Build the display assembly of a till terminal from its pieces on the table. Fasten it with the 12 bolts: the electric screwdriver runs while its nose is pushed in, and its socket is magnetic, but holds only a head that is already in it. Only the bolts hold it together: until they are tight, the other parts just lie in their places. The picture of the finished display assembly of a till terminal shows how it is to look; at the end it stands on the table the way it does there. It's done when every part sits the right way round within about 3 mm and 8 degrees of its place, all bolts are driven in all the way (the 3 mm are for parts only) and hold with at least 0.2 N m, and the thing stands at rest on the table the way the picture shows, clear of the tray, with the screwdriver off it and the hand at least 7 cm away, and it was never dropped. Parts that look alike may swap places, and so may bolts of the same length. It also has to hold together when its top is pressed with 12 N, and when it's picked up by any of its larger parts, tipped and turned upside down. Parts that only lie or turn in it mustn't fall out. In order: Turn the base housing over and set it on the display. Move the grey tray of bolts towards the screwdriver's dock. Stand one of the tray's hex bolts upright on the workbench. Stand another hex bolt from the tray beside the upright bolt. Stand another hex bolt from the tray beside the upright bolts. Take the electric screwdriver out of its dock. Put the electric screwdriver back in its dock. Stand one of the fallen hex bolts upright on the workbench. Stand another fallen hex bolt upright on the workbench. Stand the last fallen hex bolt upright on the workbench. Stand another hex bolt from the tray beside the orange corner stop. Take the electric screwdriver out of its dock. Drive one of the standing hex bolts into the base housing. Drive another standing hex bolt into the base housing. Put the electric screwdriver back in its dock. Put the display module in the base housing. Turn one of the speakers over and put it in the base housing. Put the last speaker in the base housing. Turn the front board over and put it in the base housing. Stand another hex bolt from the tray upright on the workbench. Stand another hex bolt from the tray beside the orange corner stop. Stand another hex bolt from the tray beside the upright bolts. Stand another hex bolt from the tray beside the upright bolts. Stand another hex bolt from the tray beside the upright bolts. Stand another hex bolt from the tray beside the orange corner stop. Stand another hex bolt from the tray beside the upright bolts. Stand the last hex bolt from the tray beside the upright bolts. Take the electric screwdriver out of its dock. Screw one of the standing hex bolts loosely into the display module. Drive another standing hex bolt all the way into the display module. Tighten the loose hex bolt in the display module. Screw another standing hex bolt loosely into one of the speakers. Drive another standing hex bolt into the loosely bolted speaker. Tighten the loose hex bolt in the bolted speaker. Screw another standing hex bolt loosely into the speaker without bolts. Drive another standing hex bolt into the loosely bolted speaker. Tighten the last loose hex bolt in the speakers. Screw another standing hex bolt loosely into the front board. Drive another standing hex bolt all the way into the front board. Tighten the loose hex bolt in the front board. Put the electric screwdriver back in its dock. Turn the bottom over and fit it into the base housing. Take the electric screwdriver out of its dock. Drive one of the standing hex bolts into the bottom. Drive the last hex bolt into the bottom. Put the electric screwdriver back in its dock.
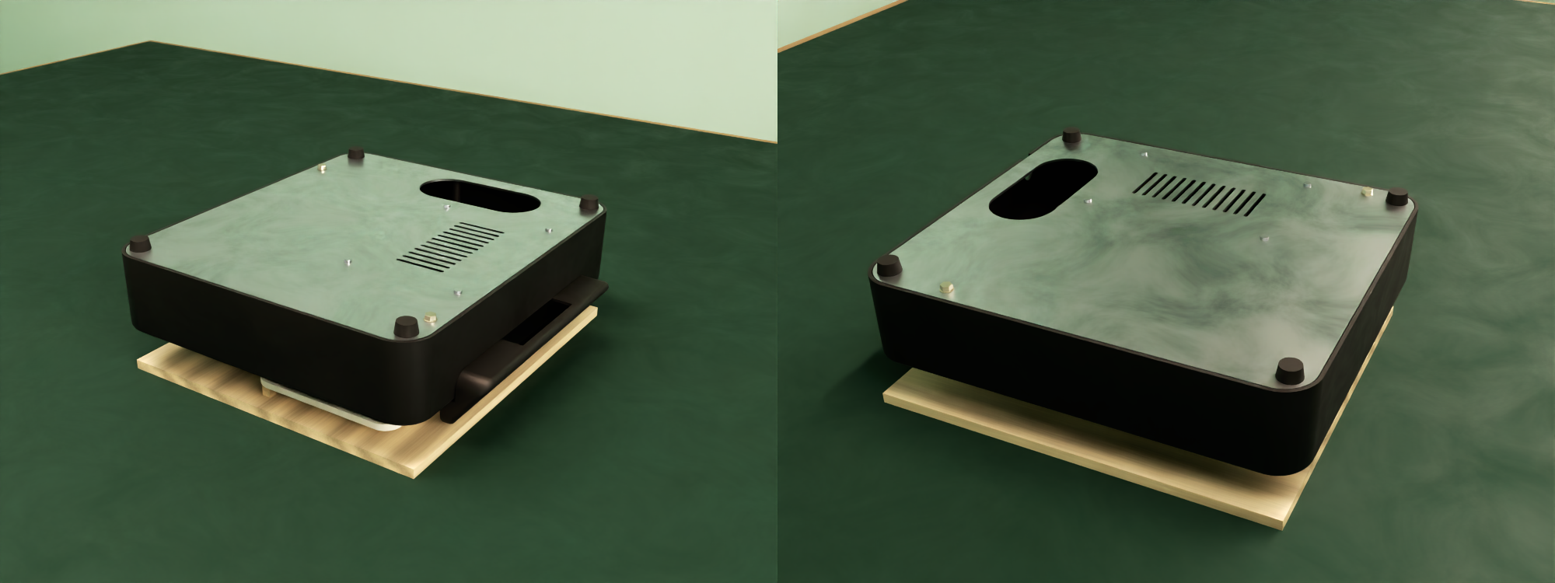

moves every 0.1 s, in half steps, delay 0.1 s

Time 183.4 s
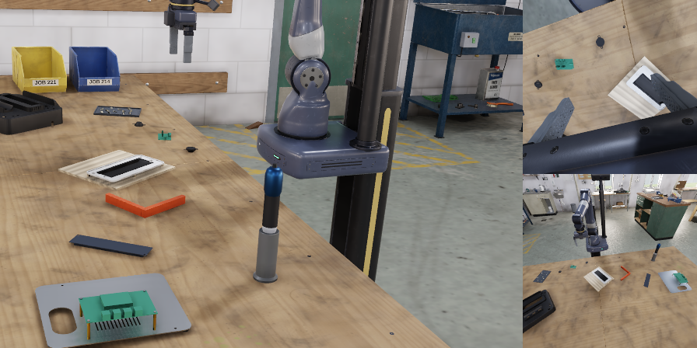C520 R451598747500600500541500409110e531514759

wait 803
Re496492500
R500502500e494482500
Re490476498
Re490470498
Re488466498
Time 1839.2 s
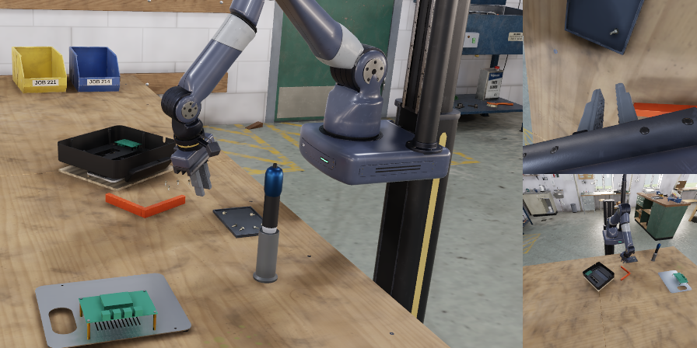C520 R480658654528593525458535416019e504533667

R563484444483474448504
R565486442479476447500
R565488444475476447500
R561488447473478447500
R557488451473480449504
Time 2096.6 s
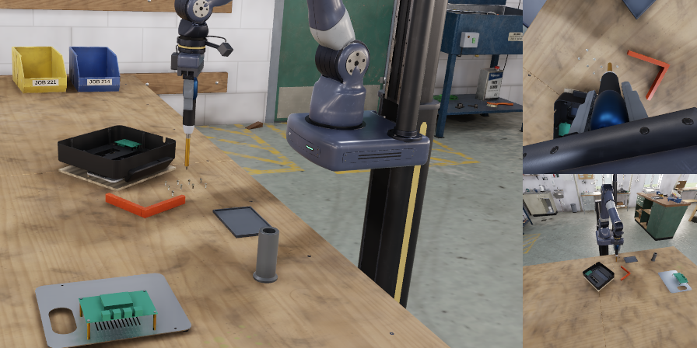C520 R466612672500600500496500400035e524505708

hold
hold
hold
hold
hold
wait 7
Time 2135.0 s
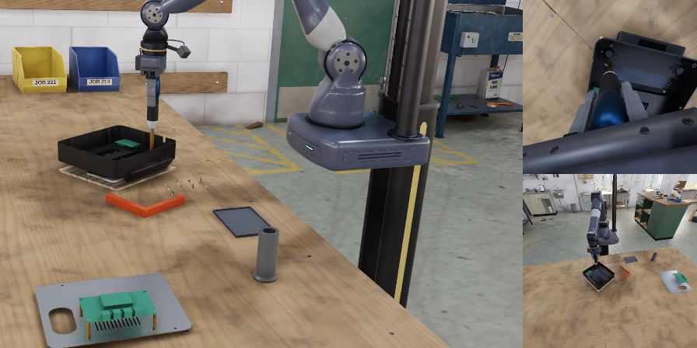C520 R438624716500600500496500400035e504513723

hold
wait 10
R502506502
R502508502
hold
hold
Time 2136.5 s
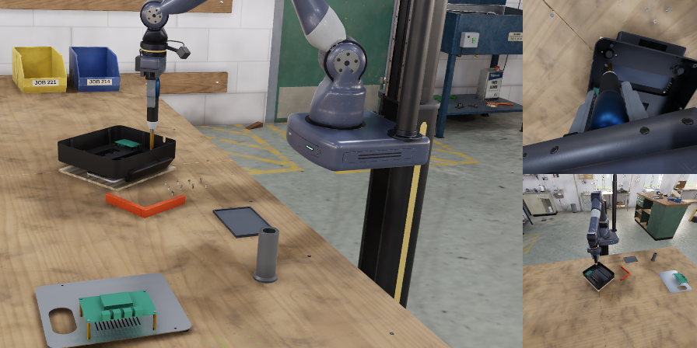C520 R438624716500600500496500400035e504514723

hold
hold
hold
hold
hold
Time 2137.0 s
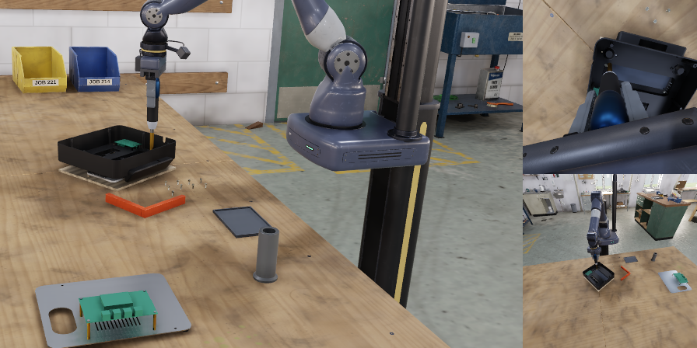C520 R438624716500600500496500400035e504514723

hold
hold
hold
hold
hold
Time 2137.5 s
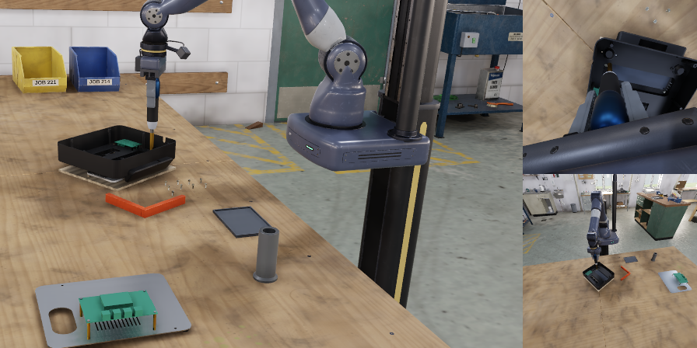C520 R438624716500600500496500400035e504514723

hold
hold
hold
hold
hold
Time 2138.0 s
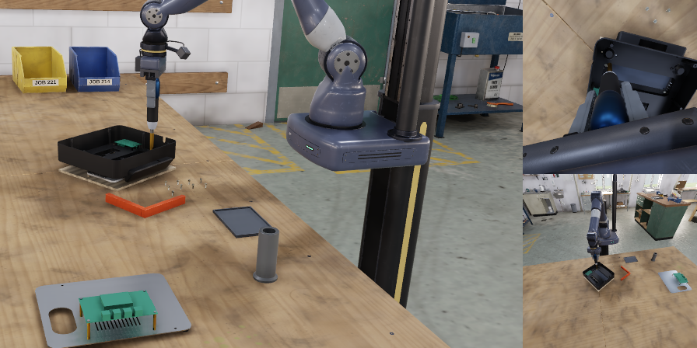C520 R438624716500600500496500400035e504514723

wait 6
R500504502498500500500
R498504502498500498500
R494504506496500494500
R488504510492500490500
R482506516486500486500
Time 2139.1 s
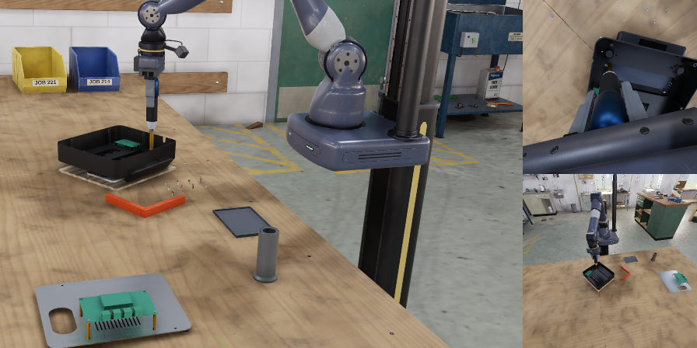C520 R437624717502600499496499400035e502515724

R476508519484498482500
R473510521484500480500
R473512523484500482500
R477514521484500482500
R482514520486500484500
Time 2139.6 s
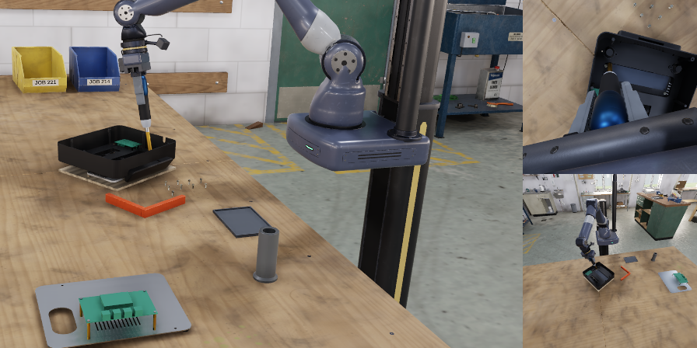C520 R430625722521596483495484401035e490526730

R486514516488500486500
R488512514492500490500
R494506508496500494500
R500498504500500498500
R502490500
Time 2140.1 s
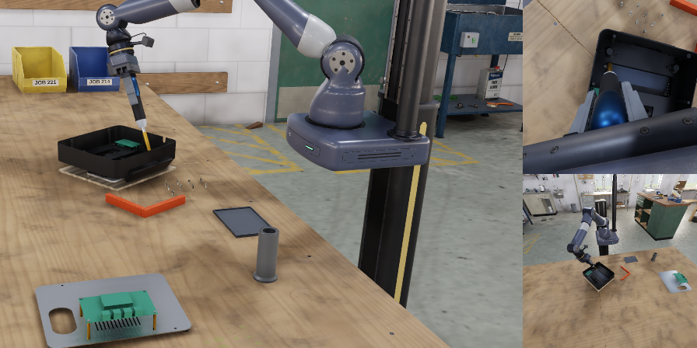C520 R426627726534590473491474404035e482538736

R502480500
R508466494506500506500
R516458486512500514500
R524452481516500520500
R529450479515500522500
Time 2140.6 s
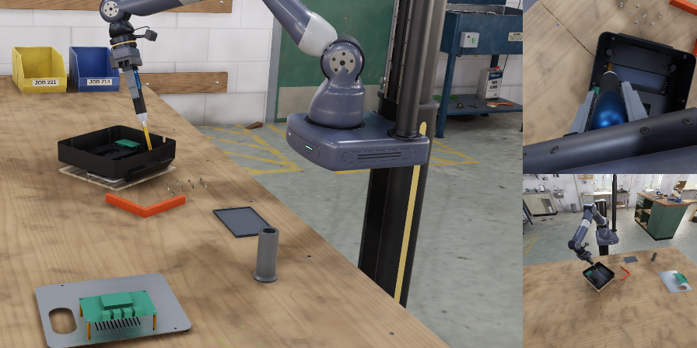C520 R427621725528593478493479403035e487530733

R530450481517500522500
R532456481517500522500
R533458479517500522500
R533458477515500522500
R522468483512500516500
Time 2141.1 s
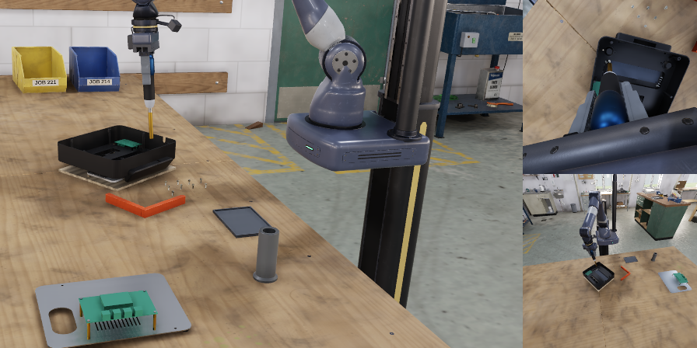C520 R435610719507600494496494400035e506512726

R512484494
R502496500
hold
hold
hold
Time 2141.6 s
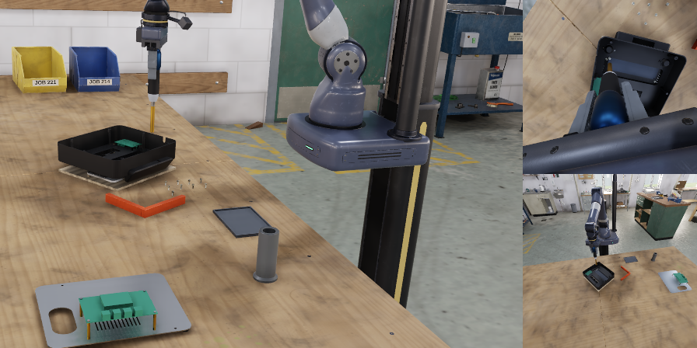C520 R438606717500600499496499400035e512508724

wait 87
R508496496500496500500
R518496486500490500500
R535496471500482500500
R551494457500474500500
R563494444500466500500
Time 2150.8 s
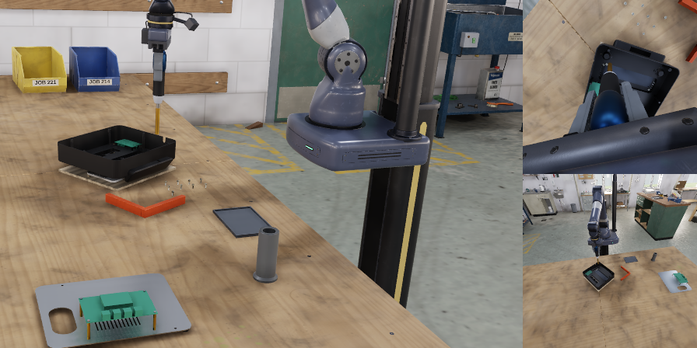C520 R443606712500600499506499400035e515506723

R570496434500460500500
R576498430500458500500
R578500432500458500500
R578502436498460498500
R571506442498462498500
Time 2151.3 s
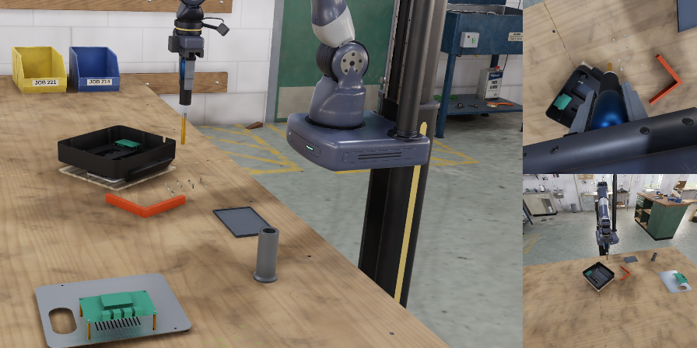C520 R463606693500600500543500410035e528501718

R559526453500470500500
R543550469500480500500
R524566485498488498500
R510570494
R504556498500500500500
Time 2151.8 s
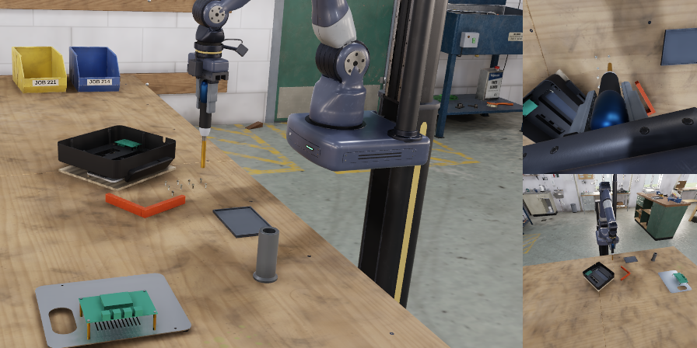C520 R475618684501600499561499421035e530501714

R500534500
R500514502
R500504504
hold
hold
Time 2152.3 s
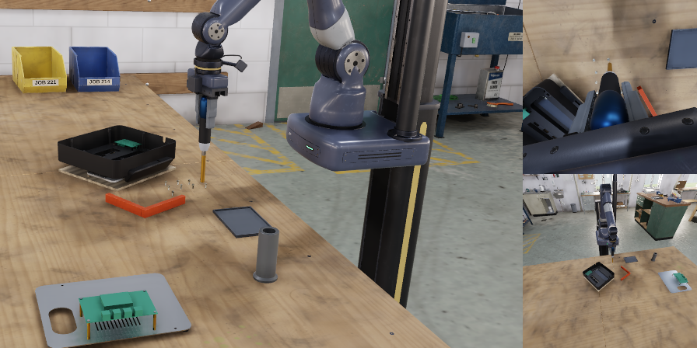C520 R475626684500600499561499421035e524504710

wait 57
R504498502
R508498506
R512500508
R512502510
R508502508
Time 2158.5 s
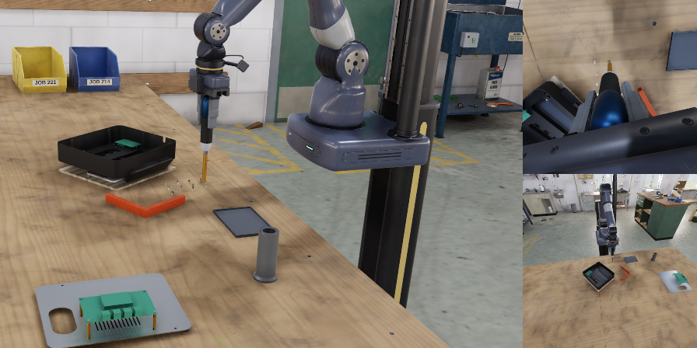C520 R476626685500600499561499421035e525504711

hold
R500500502
hold
R500500502
hold
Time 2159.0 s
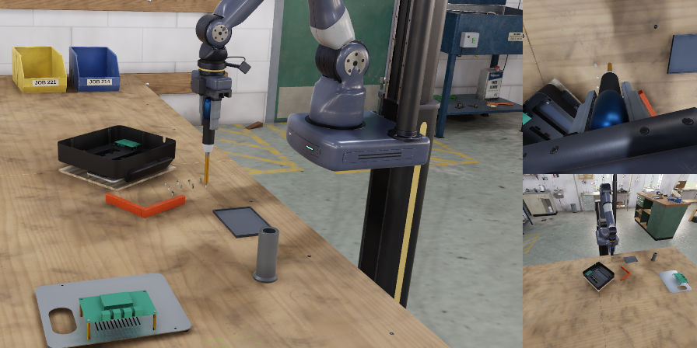C520 R477627685500600499561499421035e525504711

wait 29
R500498500
hold
hold
R502498502
hold
hold
hold
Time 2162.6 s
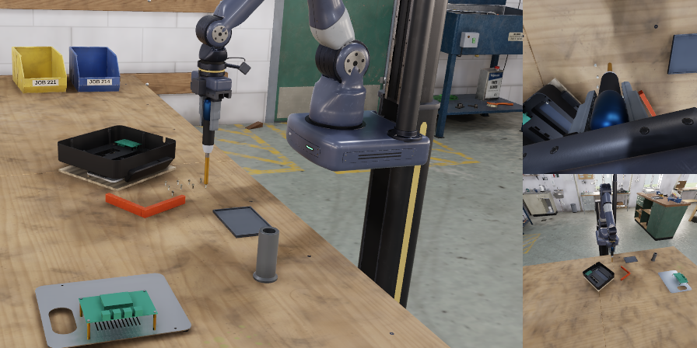C520 R477628685500600499561499421035e524504711

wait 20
R500498500
R500500500e504506502
hold
R502498502
hold
hold
hold
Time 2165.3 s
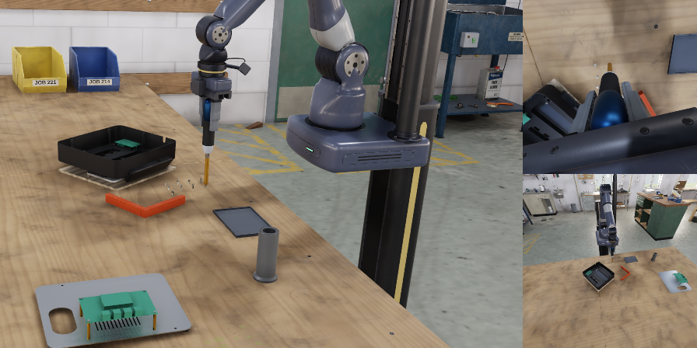C520 R477628685500600499561499421035e525505711

hold
hold
hold
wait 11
R500498502
R500500502
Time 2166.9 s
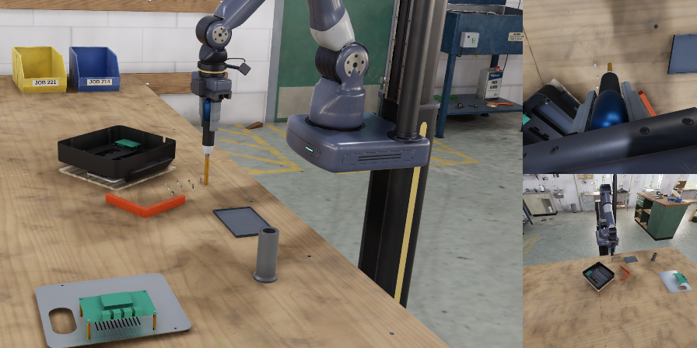C520 R477628685500600499561499421035e525505711

hold
hold
R500492502
R500480502
R502456504
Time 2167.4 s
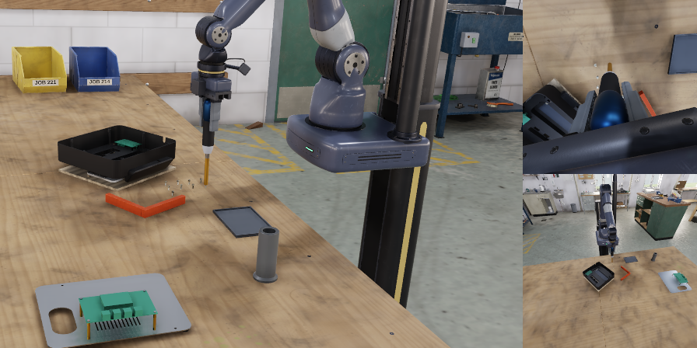C520 R477628685500600500561499421035e525505711

R504436504
R502430502
R500440500
R500464500
hold
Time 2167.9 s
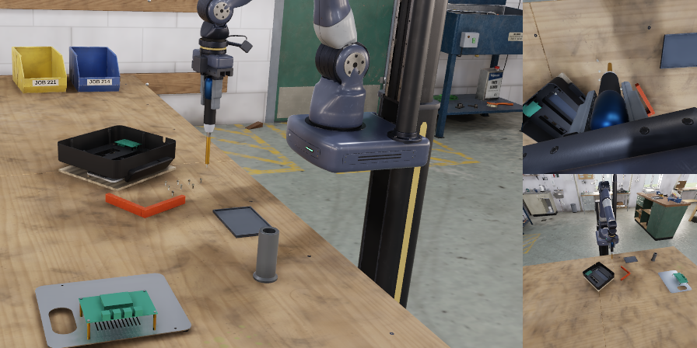C520 R477613686500600499561499421035e534500716

hold
hold
hold
hold
hold
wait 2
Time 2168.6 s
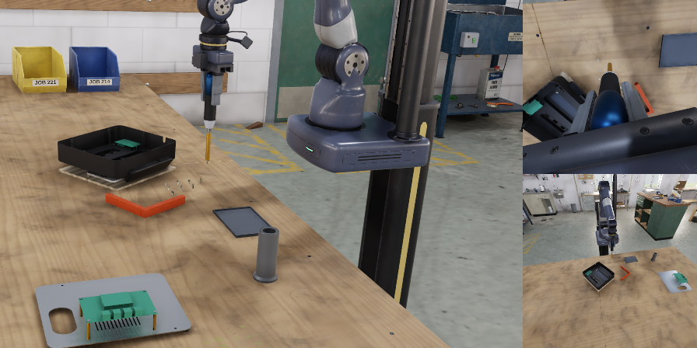C520 R477612686500600499561499421035e535500716

hold
hold
hold
hold
hold
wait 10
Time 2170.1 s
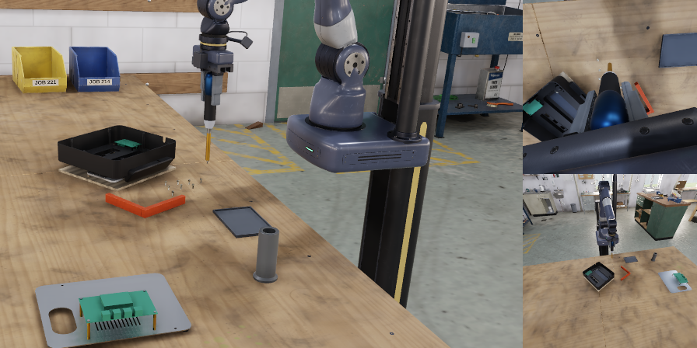C520 R477612686500600499561499421035e535500716

hold
hold
hold
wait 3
R498490502
R496482502
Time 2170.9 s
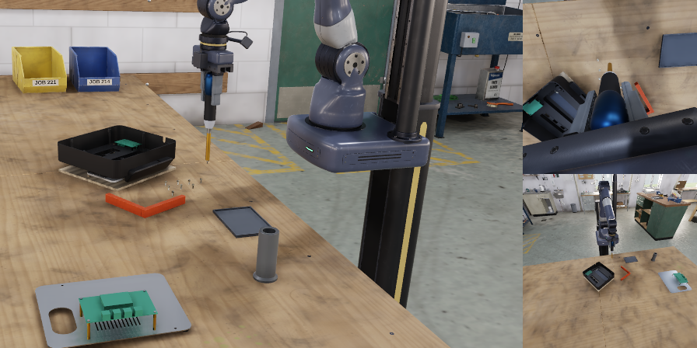C520 R477612686500600500561499421035e535500716

R484474502
R470472503
R448474503
R428480500
R414490500
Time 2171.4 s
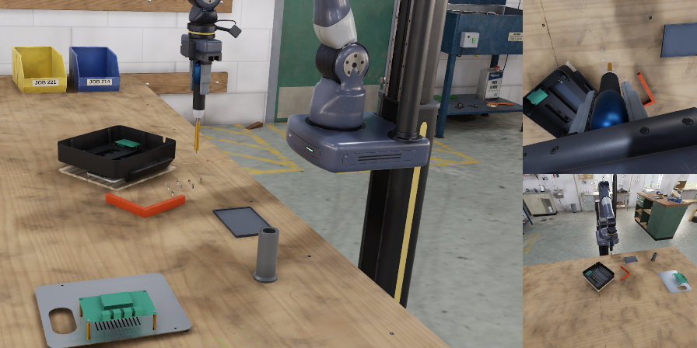C520 R468605686501600499561499421035e533501717

R406496502
R404498502
R404498502
R406498500
R404496502
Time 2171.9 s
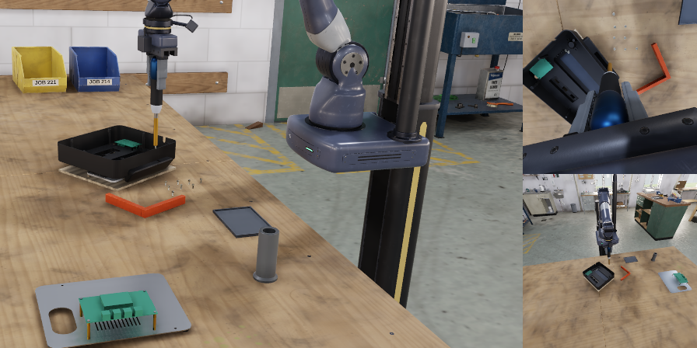C520 R441605686501600500561499421035e515509713

R404496504
R406498506
R416500504
R430500502
R448500503
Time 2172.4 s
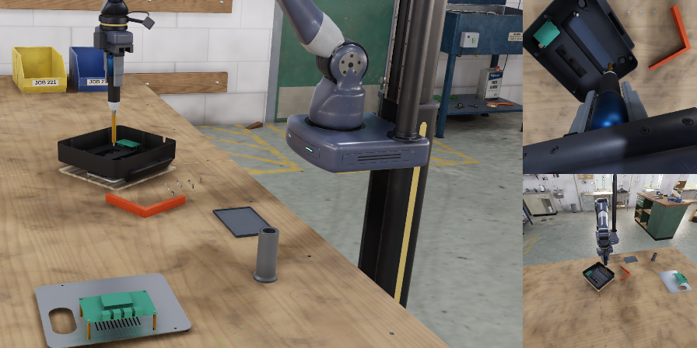C520 R416605687501600500561499421035e496524710

R468500503
R484498502
hold
hold
hold
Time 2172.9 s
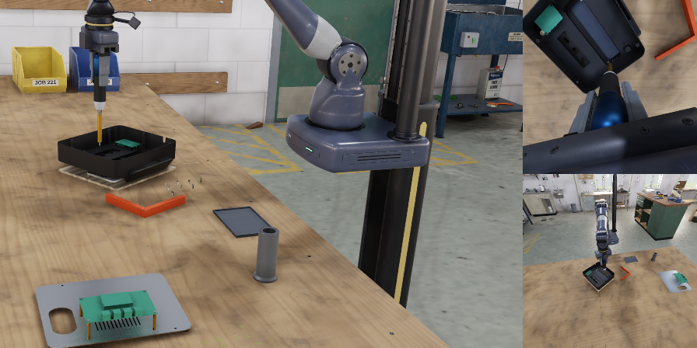C520 R410606687500600500561499421035e489531710

hold
hold
hold
hold
hold
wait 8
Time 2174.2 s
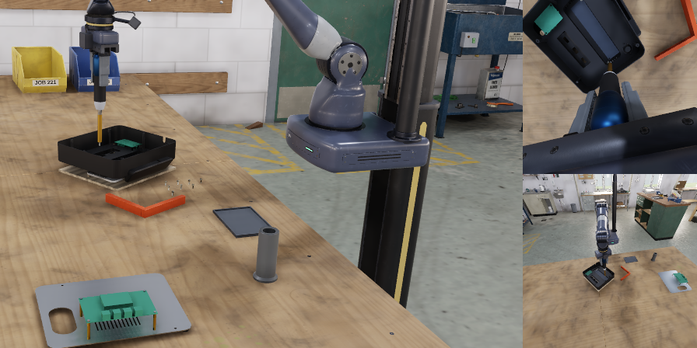C520 R410606687500600500561499421035e489531710

hold
hold
hold
hold
hold
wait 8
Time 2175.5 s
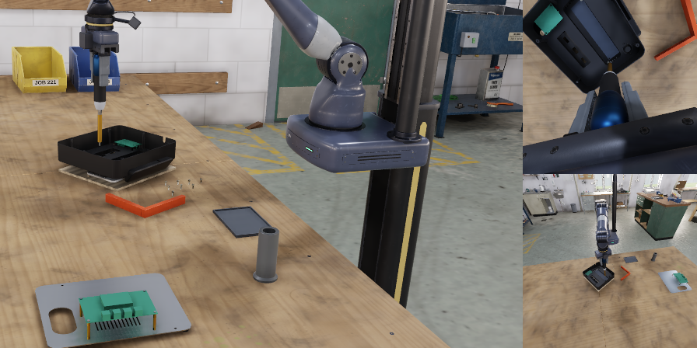C520 R410606687500600500561499421035e489531710

hold
hold
hold
hold
hold
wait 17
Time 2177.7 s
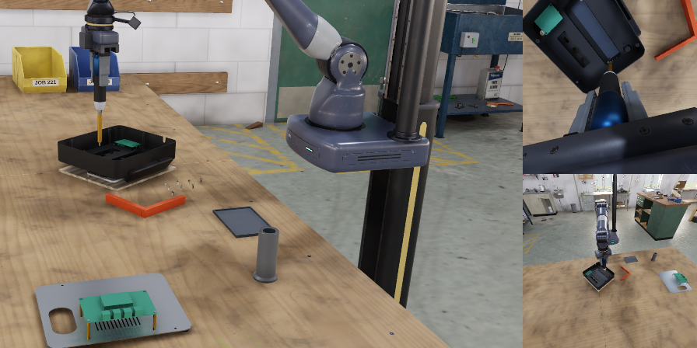C520 R410606687500600500561499421035e489531710

hold
hold
hold
hold
hold
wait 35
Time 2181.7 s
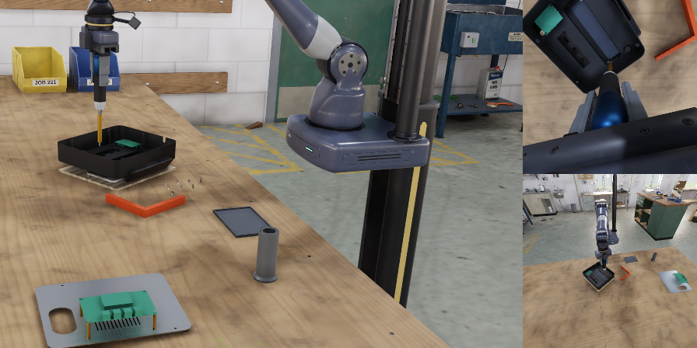C520 R410606687500600500561499421035e489531710

hold
hold
hold
hold
hold
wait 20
